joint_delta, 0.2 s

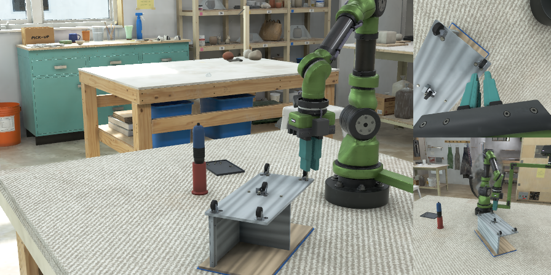R joints 22 -4 47 125 -18 68 -79, 262 122 166, 0 -3 -100, -100 10 -1, 12. Camera 1087 1149 540, -46 -85 -23, -88 48 -2

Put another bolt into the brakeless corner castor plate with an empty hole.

R513494481481506546480500
